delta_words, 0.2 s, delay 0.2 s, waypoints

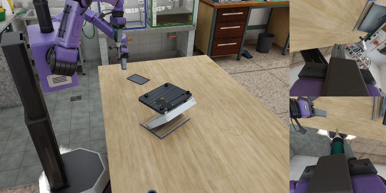R -164 439 1291, -8 100 -6, 58 0 -82, 35. L -147 670 1381, 13 66 -74, 49 -69 -54, 2. Base. Camera 827, -1 55 84, 100 1 0

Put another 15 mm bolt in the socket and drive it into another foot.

R up 1 near 1 tipaway 1 close 35 L left 10 up 30 near 30 tipnear 20 ccw 17 tipleft 23 close 1 B500500500
